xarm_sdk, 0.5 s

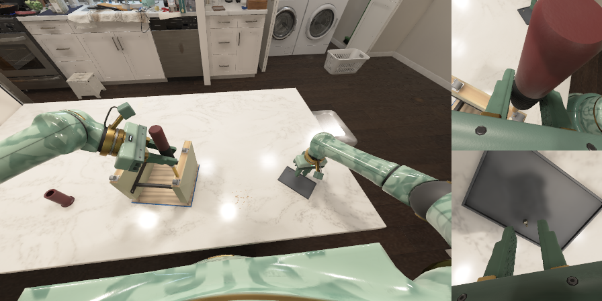R 440 -385 38, 0 0 -100, 0 100 0, 26. L 388 113 323, 9 -77 -63, -99 -12 0, 29. Base. Camera 117 -8 680, 60 -6 -79, -11 -99 0
right.set_servo_cartesian([440.5, -384.6, 37.6, 179.9, 0.0, 179.9])
right.set_gripper_position(202)
left.set_servo_cartesian([388.4, 112.7, 323.0, 179.8, -50.7, -82.8])
left.set_gripper_position(227)
base.move(0.0, 0.0, 0.0)

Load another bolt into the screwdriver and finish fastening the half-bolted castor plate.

right.set_servo_cartesian([440.4, -384.6, 37.7, 179.9, 0.0, 179.9])
left.set_servo_cartesian([386.6, 111.9, 317.9, 179.9, -50.8, -82.8])
left.set_gripper_position(2)
